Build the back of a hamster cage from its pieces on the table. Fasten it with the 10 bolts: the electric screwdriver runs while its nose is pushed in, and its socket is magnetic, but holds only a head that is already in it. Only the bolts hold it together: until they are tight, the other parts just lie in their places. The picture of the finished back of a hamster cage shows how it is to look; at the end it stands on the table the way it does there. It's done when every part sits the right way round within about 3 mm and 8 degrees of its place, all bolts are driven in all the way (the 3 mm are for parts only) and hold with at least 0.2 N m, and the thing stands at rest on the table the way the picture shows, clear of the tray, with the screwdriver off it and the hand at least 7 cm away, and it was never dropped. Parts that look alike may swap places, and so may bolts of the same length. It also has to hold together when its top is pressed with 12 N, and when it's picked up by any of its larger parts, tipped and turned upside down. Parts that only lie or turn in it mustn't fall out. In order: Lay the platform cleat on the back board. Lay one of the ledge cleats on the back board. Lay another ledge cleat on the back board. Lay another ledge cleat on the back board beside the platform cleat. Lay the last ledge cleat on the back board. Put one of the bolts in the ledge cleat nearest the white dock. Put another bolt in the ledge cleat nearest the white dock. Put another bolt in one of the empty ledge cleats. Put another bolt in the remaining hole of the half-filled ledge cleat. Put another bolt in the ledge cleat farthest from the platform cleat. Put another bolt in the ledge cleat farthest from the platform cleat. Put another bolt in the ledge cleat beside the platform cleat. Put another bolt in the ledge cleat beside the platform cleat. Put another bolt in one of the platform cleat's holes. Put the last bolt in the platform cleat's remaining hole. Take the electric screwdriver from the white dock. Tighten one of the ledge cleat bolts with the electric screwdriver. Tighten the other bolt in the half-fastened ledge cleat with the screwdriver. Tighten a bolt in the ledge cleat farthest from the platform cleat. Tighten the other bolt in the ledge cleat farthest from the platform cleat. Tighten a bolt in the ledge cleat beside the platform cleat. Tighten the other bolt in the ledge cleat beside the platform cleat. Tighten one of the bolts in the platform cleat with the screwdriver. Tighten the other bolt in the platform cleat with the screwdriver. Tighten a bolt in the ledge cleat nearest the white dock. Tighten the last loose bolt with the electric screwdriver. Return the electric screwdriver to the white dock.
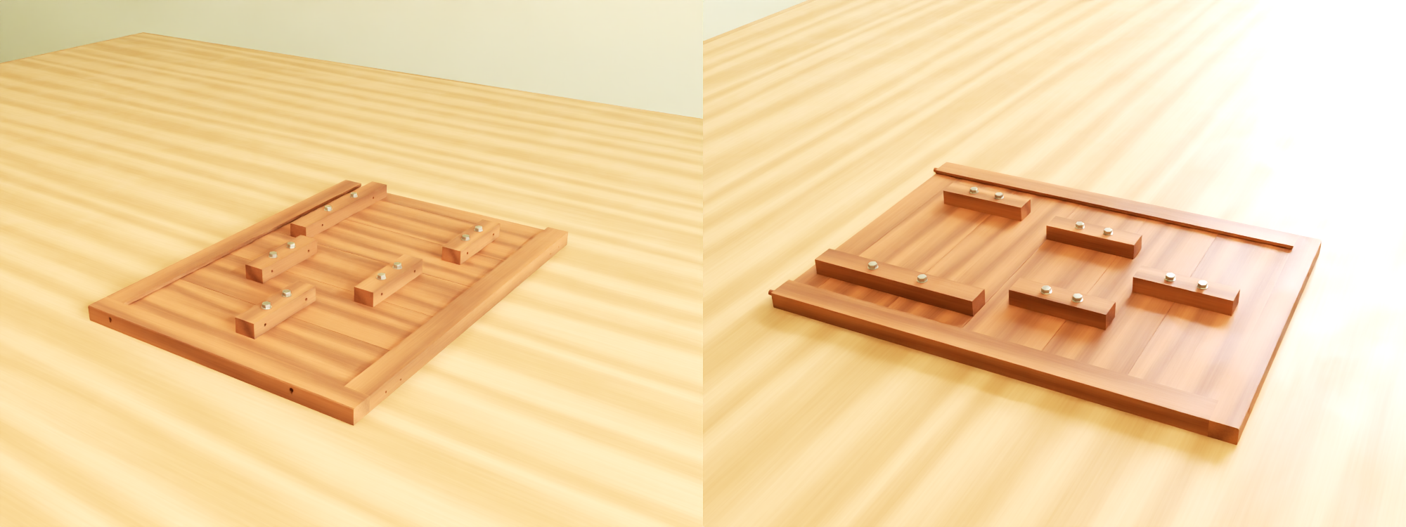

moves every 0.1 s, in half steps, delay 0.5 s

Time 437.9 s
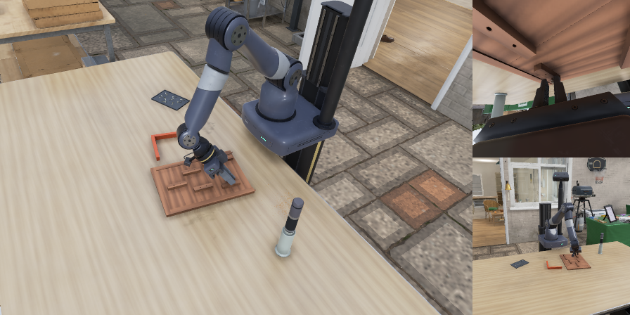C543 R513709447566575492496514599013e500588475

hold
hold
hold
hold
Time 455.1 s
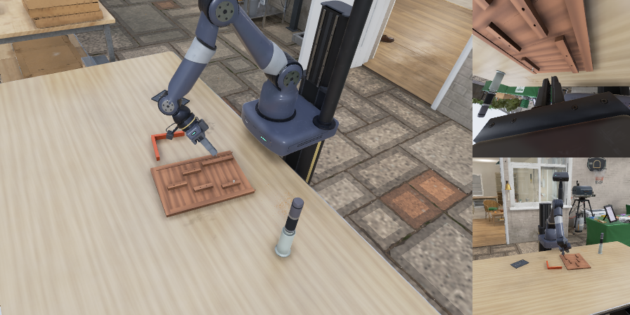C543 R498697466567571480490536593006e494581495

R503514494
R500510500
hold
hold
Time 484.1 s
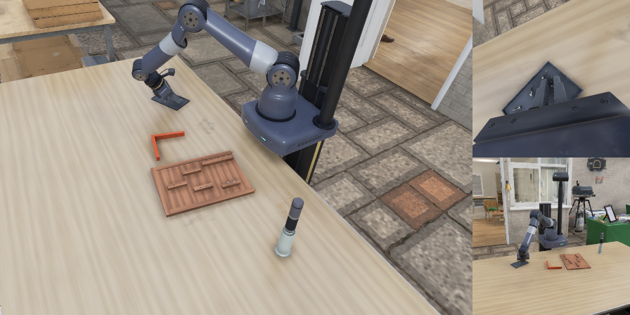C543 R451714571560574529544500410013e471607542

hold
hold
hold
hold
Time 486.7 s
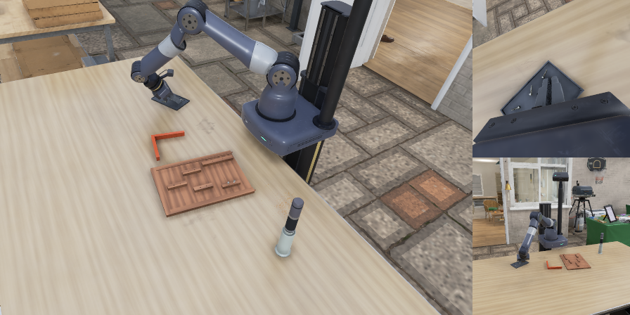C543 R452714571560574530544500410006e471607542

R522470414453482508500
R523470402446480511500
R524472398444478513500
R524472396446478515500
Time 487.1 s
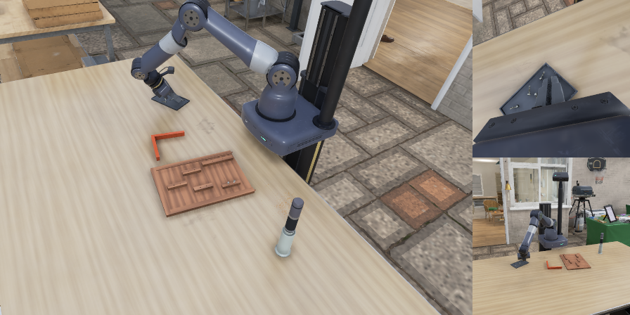C543 R452710568559576526546494412006e473602541

R524472392447478519500
R524470392449478521500
R524470394451478522500
R524472396454478524500
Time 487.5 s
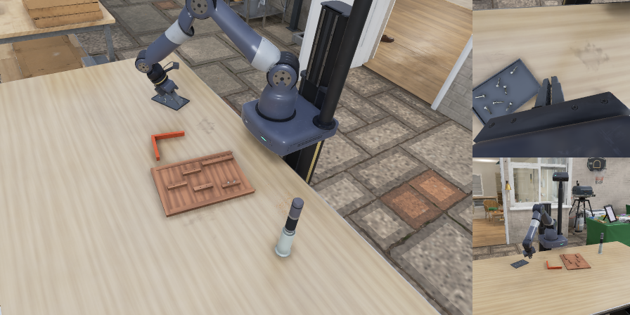C543 R456704550552585506558469425006e480590537

R526478398458480525500
R528486397460480525500
R528496397463478523500
R528502399467478524500
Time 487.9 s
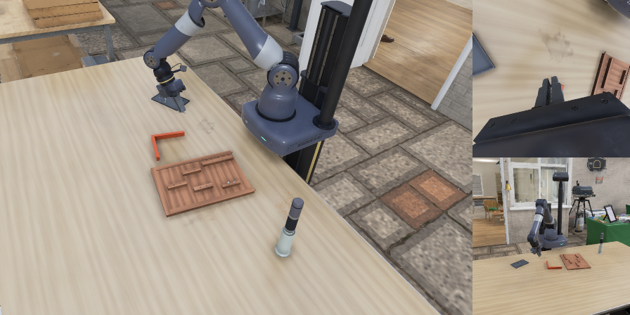C543 R461698528542589480575454452006e489579533

R525506400471478524500
R525510402473478523500
R527512403475478523500
R527514403478476525500
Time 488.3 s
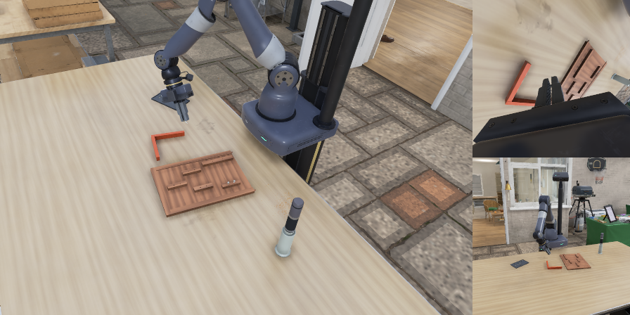C543 R467693505531586459588458479006e495572527

R527514403482476528500
R525514402484476528500
R525514406486476528500
R523518418486478526500
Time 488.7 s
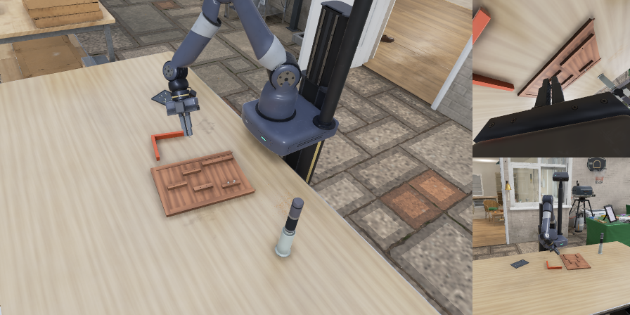C543 R472694484524580445596472502006e496572519

R519522432489482523500
R515524451494486517500
R510522467496490512500
R506518483
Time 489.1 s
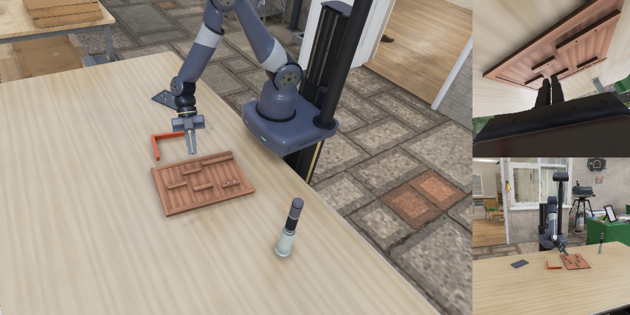C543 R478697463519577439597493522006e496574508

R503512494498498502500
R500508500
hold
hold
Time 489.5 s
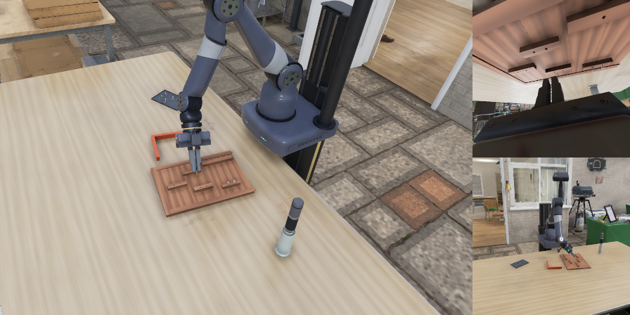C543 R482702448515575436593511535006e496577497

hold
hold
hold
hold
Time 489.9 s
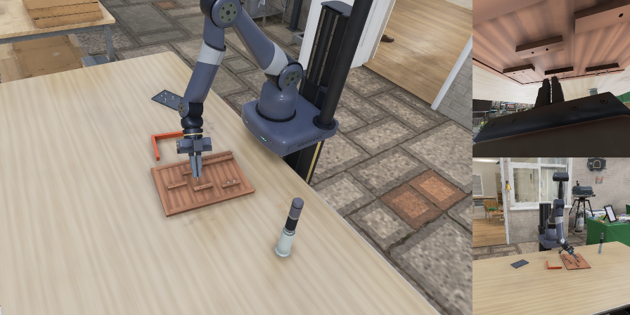C543 R482705446515575435592514538006e494580494

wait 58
R502498500
R505500495
R508500489502500500500
R512502483
R513504481
R512508485
R507508491
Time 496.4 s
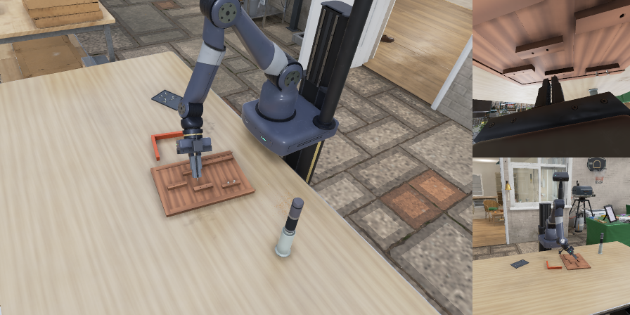C543 R483705445515575435592514537006e494580494

R504506497
R500506500
R500506502
R500504502
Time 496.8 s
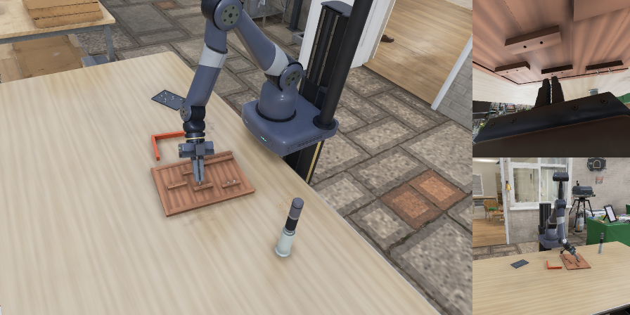C543 R485706442515575436592514538006e496581491

R502504502
hold
R502502502
hold
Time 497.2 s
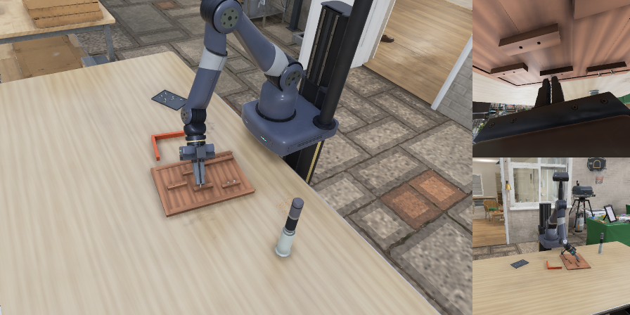C543 R485708441515575436592514538006e495582489

hold
hold
hold
hold
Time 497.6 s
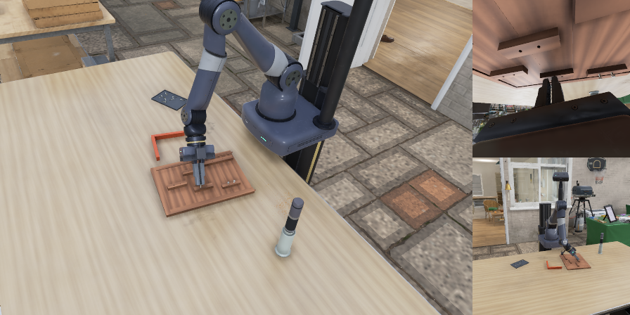C543 R485709441515575436592514538006e494583489

hold
hold
hold
hold
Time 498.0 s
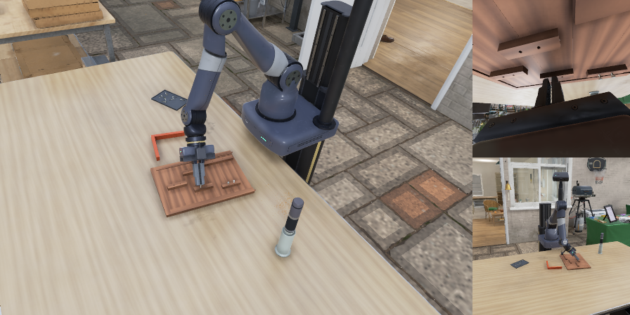C543 R485709441515575436592514538006e494583489

hold
hold
hold
hold
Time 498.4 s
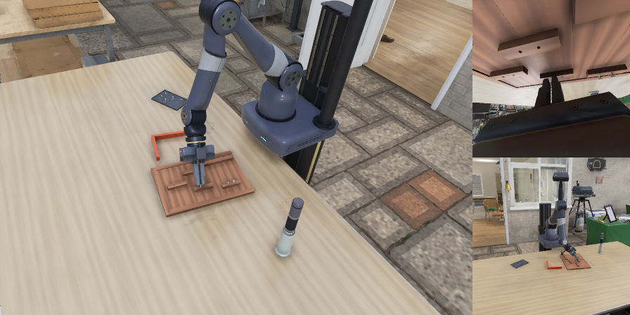C543 R485709441515575436592514538006e494583489

hold
hold
hold
hold
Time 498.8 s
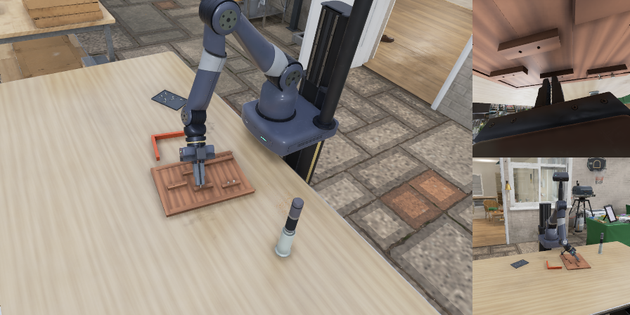C543 R485709441515575436592514538006e494583489

hold
hold
hold
hold
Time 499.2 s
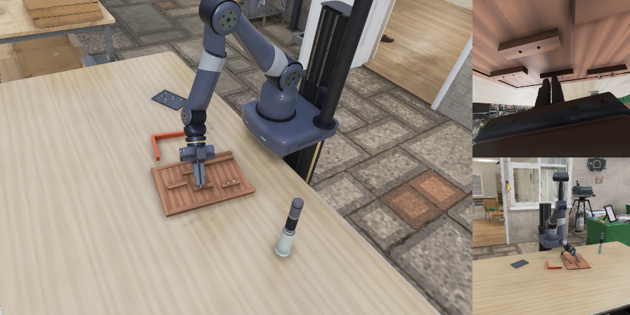C543 R485709441515575436592514538006e494583489

hold
hold
hold
hold
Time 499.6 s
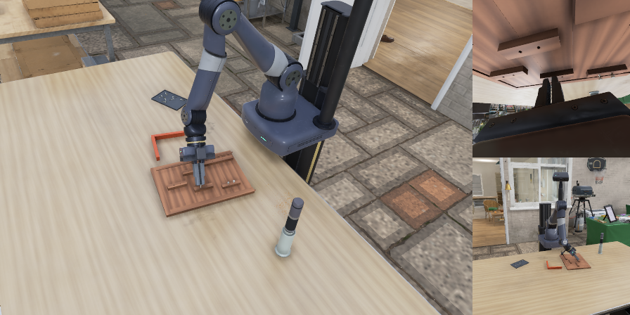C543 R485709441515575436592514538006e494583489

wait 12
R500498500498500500514
R500498500498500500507
R500500502
hold
hold
hold
hold
hold
